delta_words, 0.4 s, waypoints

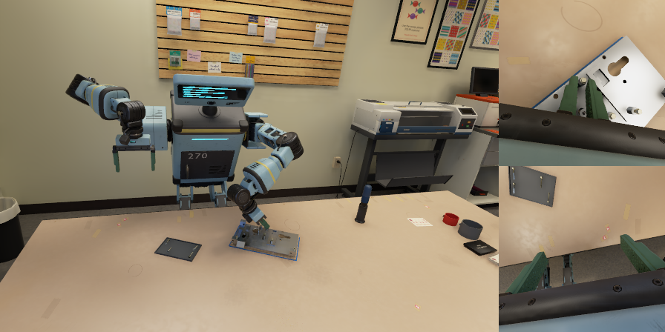R -385 440 980, 0 100 0, -96 0 -27, 110. L 117 683 1031, 58 78 26, 43 -2 -90, 13. Base. Camera 731, 3 38 92, 100 -7 0

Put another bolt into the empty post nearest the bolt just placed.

L right 1 up 15 close 1 B500500500
